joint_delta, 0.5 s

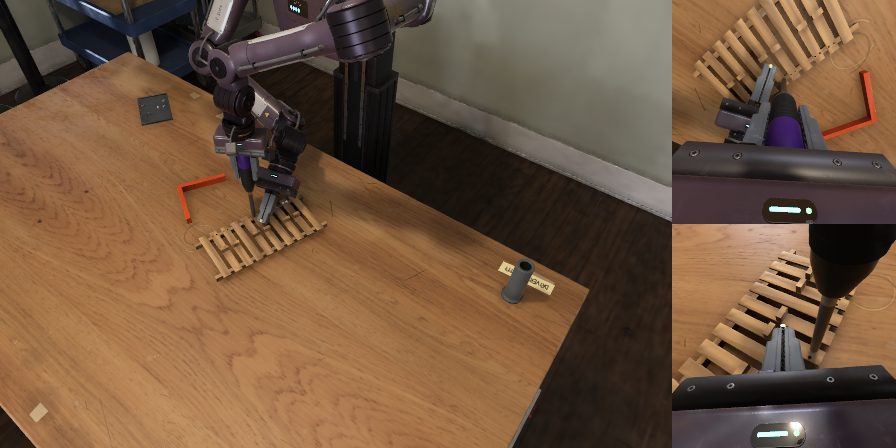R joints 30 16 -102 90 54 -53 -140, 429 74 34, 79 21 -57, 26 -97 0, 2. L joints 105 16 -118 103 -63 8 26, 432 41 169, 0 0 -100, 51 -86 1, 31. Torso joints 770. Base. Camera 994 727 964, -53 -40 -75, -61 79 1

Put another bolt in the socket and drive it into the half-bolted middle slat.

R495498501487492510511498 L498498498497501500498469 B500500500
